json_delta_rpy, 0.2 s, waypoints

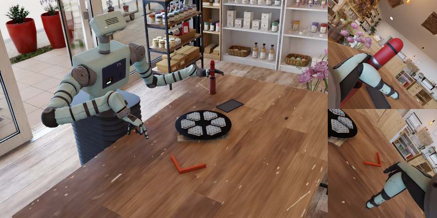R 502 -256 152, 0 0 -100, 98 18 0, 61, tips 13 -11 103, 13 89 104, 5 36 62. L 466 528 155, 77 -64 6, -64 -77 -5, 81, tips 13 10 103, 18 -87 105, 3 -90 105. Base. Camera 1446 -1197 1007, -56 68 -48, 79 60 -7

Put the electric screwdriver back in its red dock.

{"right": {"position": {"x": 0.0, "y": -0.1, "z": 0.0}, "thumb": {"thumb_x": 0.1, "thumb_y": 0.7, "thumb_z": 0.2}, "index": {"index_x": -0.1, "index_y": -0.1, "index_z": -0.2}, "middle": {"middle_x": 0.0, "middle_y": 0.0, "middle_z": 0.1}}, "left": {"position": {"x": -6.6, "y": 3.2, "z": -0.7}, "rotation": {"roll": -0.1, "pitch": 0.0, "yaw": 0.1}, "thumb": {"thumb_x": -0.1, "thumb_y": 0.4, "thumb_z": 0.1}, "index": {"index_x": 0.0, "index_y": -1.9, "index_z": -0.2}, "middle": {"middle_x": 0.0, "middle_y": -0.1, "middle_z": 0.4}}}
